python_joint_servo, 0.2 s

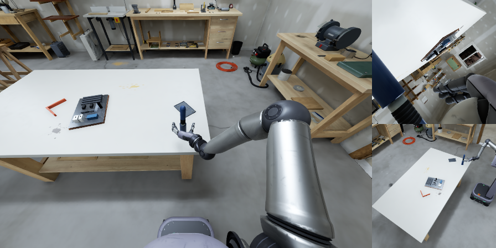R joints 112 18 26 112 -37 60 -116, 555 9 899, 100 2 -8, -3 99 -13, 81, tips 12 -11 103, 17 88 105, 3 89 105, -10 90 102. Torso joints 743. Base. Head 0 50. Camera 128 -1 1412, 65 0 -76, 0 -100 0
arm.servo_j([1.947, 0.307, 0.455, 1.960, -0.641, 1.051, -2.027])
arm.gripper.move(0.081)
arm.move_thumb(0.012, -0.011, 0.103)
arm.move_index(0.017, 0.088, 0.105)
arm.move_middle(0.003, 0.089, 0.105)
arm.move_ring(-0.010, 0.090, 0.102)
torso.move(0.743)
base.move(0.000, 0.000, 0.000)
head.move(-0.001, 0.866)

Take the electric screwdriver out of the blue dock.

arm.servo_j([1.917, 0.288, 0.474, 1.805, -0.671, 0.946, -1.944])
arm.move_thumb(0.013, -0.010, 0.103)
arm.move_index(0.018, 0.089, 0.104)
